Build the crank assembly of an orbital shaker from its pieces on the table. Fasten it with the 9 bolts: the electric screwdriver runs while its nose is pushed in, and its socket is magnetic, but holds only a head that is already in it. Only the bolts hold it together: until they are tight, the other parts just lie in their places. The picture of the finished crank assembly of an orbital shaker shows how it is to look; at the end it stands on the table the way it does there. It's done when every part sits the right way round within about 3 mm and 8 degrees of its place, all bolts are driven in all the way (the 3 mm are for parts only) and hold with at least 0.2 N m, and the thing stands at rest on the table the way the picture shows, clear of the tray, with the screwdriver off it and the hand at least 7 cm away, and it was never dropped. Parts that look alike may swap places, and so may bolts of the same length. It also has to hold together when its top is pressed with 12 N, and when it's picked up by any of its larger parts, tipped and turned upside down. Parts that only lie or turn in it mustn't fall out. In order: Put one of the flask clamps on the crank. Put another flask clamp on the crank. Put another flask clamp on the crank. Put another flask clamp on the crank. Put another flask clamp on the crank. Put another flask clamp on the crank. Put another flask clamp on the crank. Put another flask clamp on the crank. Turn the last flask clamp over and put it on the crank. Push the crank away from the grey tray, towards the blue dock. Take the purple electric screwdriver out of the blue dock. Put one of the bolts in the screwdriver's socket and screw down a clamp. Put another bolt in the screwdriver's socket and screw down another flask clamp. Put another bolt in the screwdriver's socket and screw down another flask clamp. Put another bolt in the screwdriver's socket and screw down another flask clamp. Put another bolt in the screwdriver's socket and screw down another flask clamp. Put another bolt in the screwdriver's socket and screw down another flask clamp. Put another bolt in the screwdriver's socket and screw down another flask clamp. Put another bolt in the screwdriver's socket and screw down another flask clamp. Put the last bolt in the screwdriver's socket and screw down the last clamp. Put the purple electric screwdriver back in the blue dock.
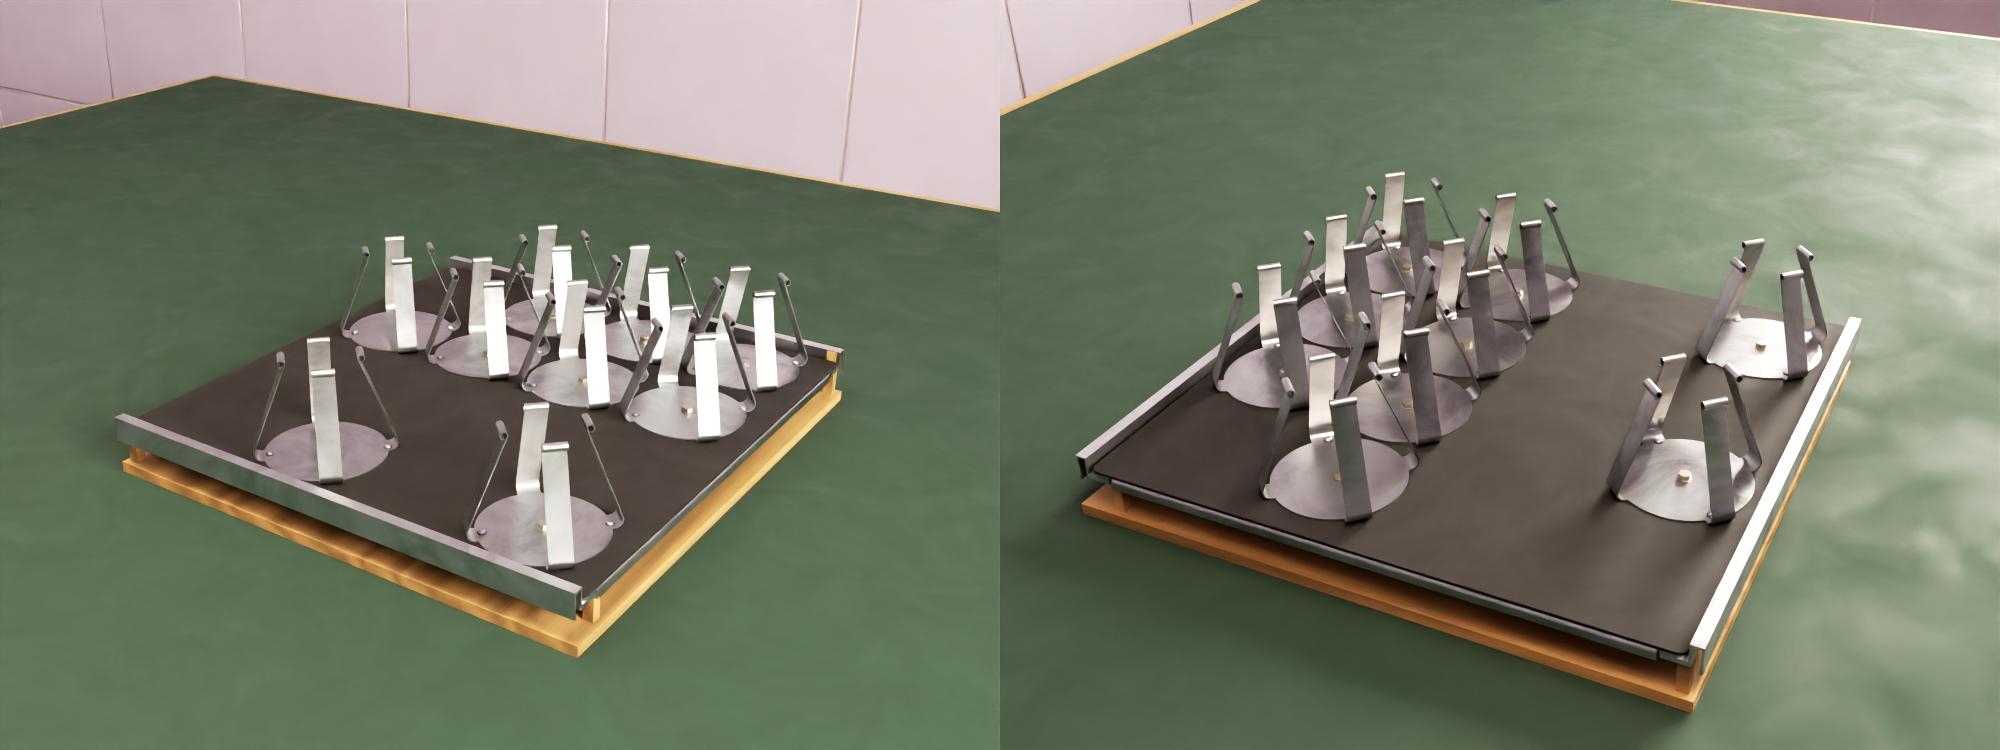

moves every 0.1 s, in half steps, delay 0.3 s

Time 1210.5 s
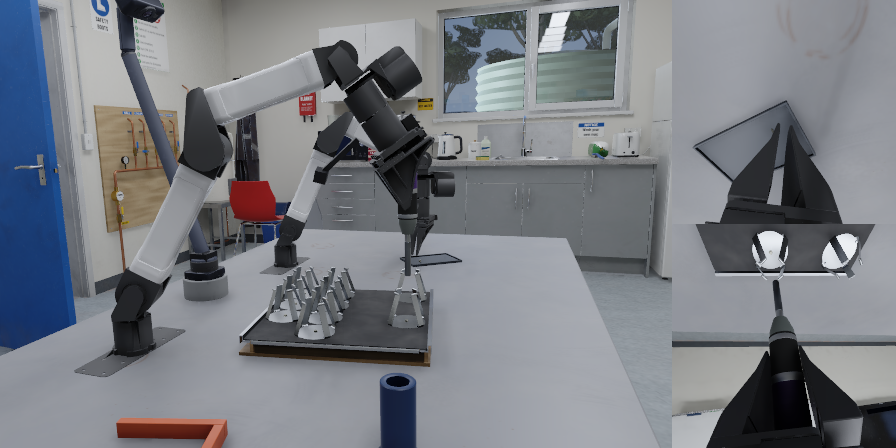C510 R530532461557582503496499600033 L553582585500600495415502553010

L494500517493656488500
L504500520493654488500
L515500520493654488500
L524502516494654485500
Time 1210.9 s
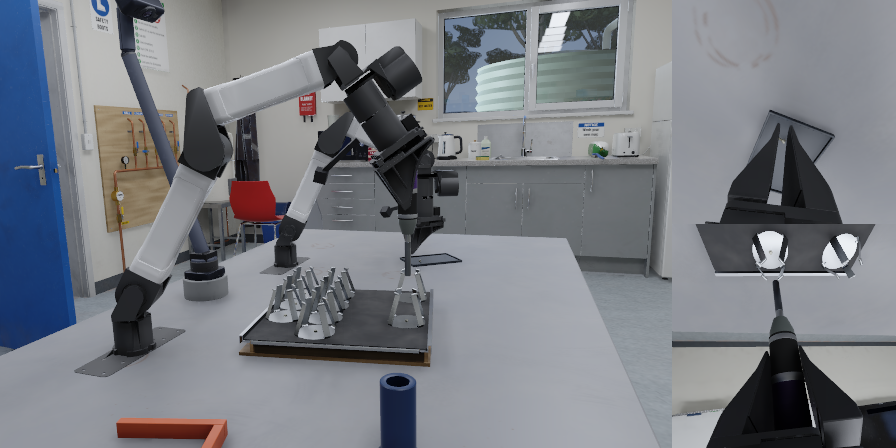C510 R530532461557582503496499600033 L550582585501600493468507595010

L529504514494654485500
L533504508494654485500
L541506505493650483500
L543510500493636483500
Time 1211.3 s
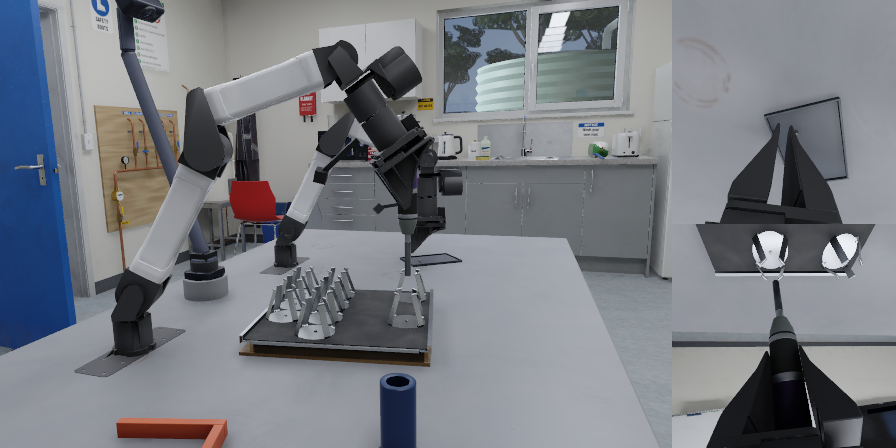C510 R530532461557582503496499600033 L552582587501599490536509593010

L542518496496616484500
L534520493497586486500
L526522494498558490500
L517516495497534493500
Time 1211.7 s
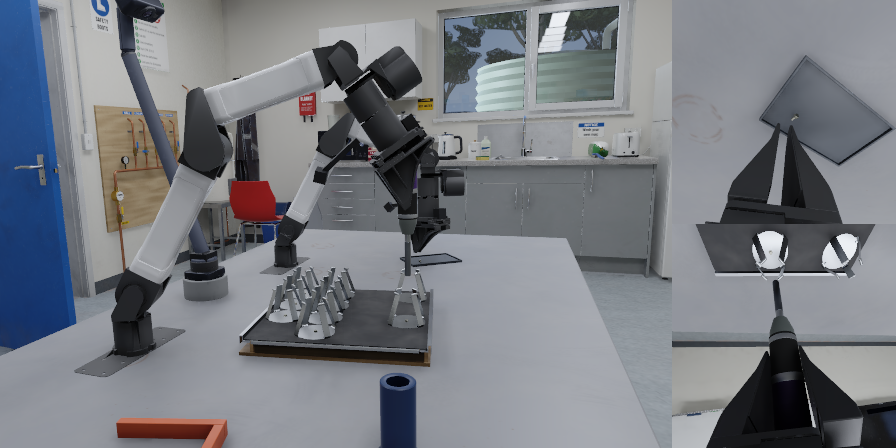C510 R530532461557582503496499600033 L557582588501599487585506552010

hold
hold
hold
hold
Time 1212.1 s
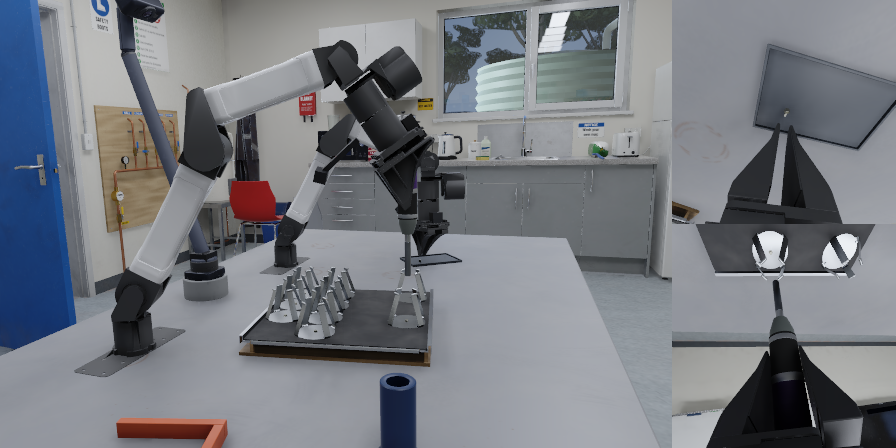C510 R530532461557582503496499600033 L560585588501599486597503526010

hold
hold
hold
hold
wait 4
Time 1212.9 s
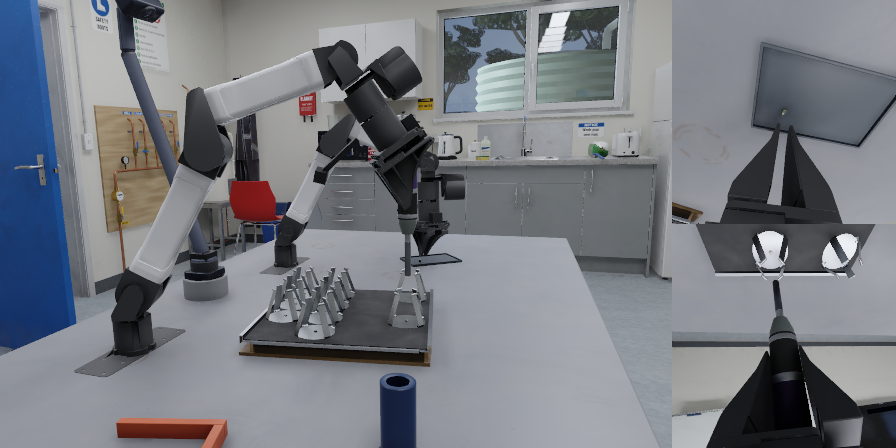C510 R530532461557582503496499600033 L560585587501599486597502523010

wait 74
L502506499
L503512501
L501516502
L501520502
L501518502
hold
hold
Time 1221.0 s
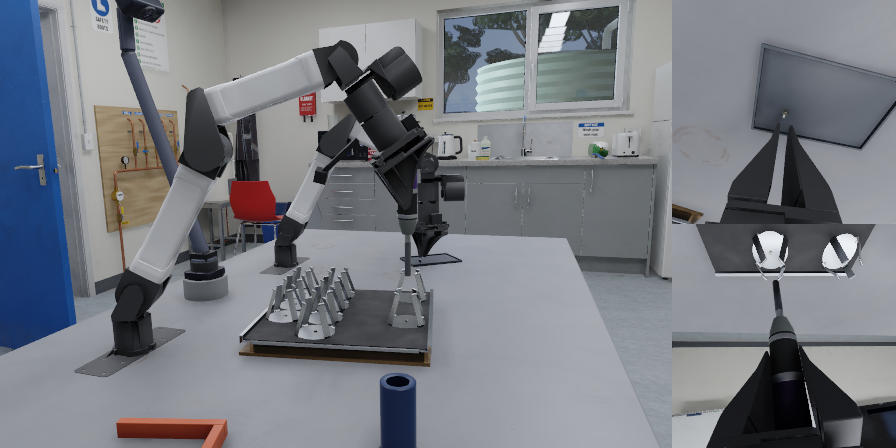C510 R530532461557582503496499600033 L560586588501599486597502523010

hold
hold
hold
hold
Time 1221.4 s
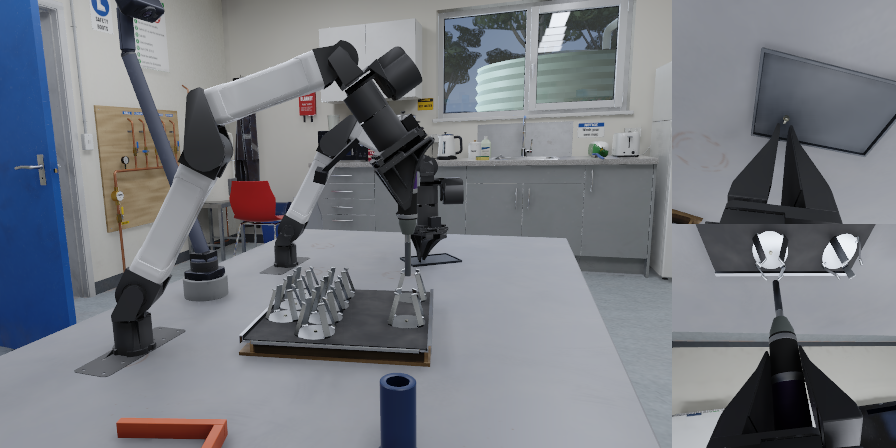C510 R530532461557582503496499600033 L559588588501599486597502523010

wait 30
L502508499
L499512498
L499514498
L499514498
L501512497
L502512499
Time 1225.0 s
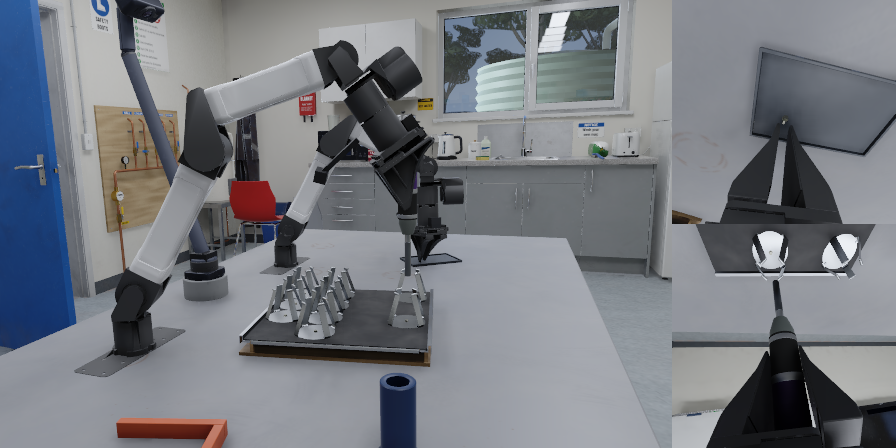C510 R530532461556582503496499600033 L560588588501599486597502523010

hold
hold
L504506499
hold
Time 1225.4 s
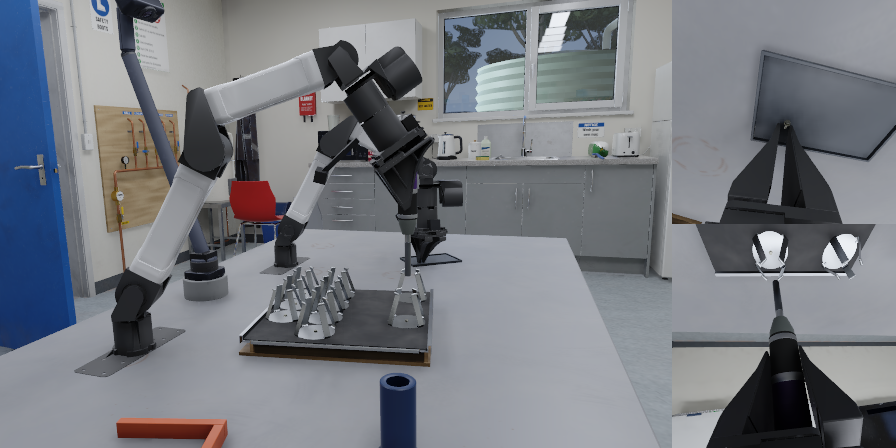C510 R530532461556582503496499600033 L559590588501599486597502523010

L504504499
L504504499500502500490
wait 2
L499504498498500501500
hold
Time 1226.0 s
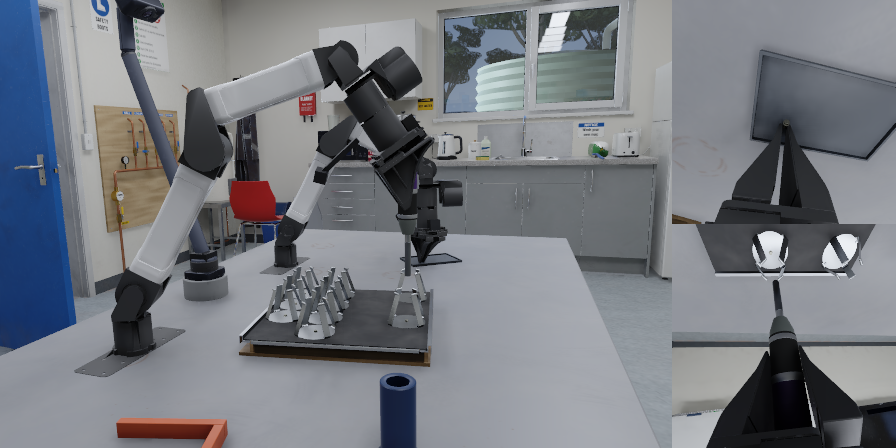C510 R530532461556582503496499600033 L560590588502599486597501523002

hold
hold
hold
hold
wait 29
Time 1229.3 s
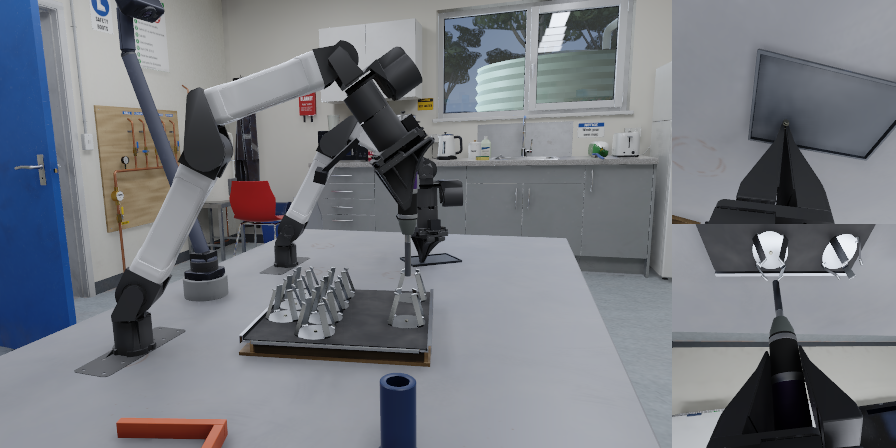C510 R530532461556582503496499600033 L560590588502599486597501523001

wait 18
R516494509503500490500
R527494524506500487500
R545498547508496477500 L497502499
R566494573511492468500 L497498499
R583494598513488458500 L498488501501500502500
R598488620519486451500 L498476505503500501500
R600482637523484445500 L498460505
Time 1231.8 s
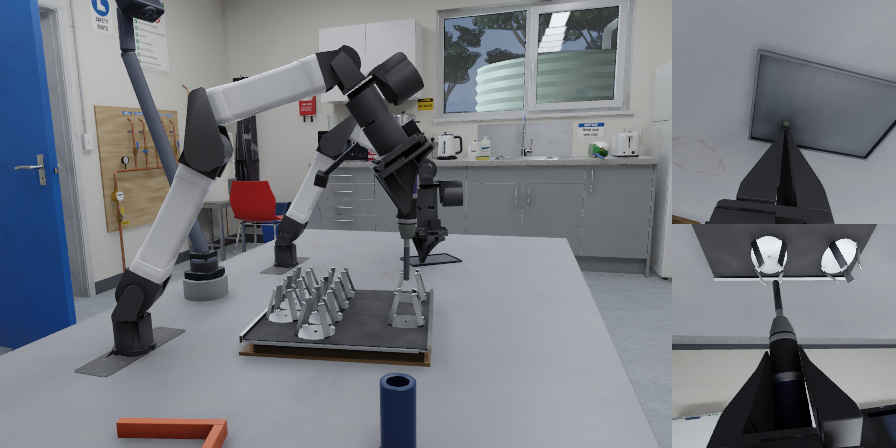C510 R530535463556583504495498600033 L560590588502599486597501523001

R596476649528484441500 L495446504501500502500
R582470657533482442500 L490438496495488504500
R569462662534482441500 L480436489488470507500
R557452663538480439500 L471454477478440511500
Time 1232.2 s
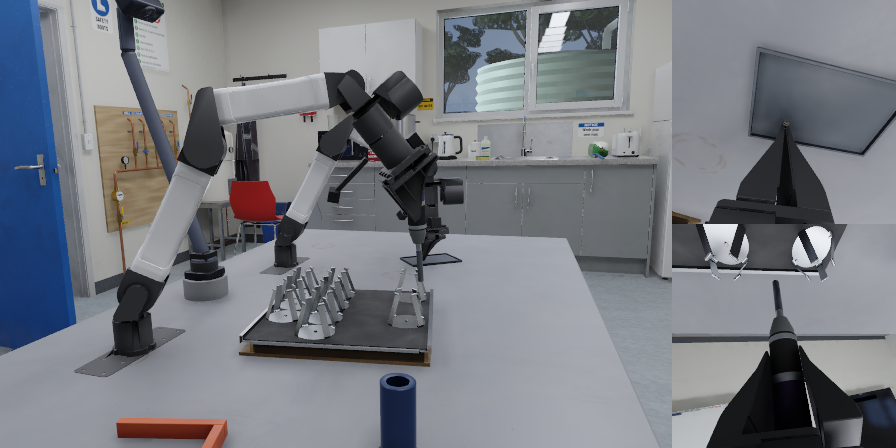C510 R537540478563576513487494599033 L560587588503599486597501523001

R546446663541478441500 L467478466471412514500
R531440662543478442500 L466498453463388519500
R516436664546476443500 L471506443458372523500
R503430663549476444500 L480504433455364527500
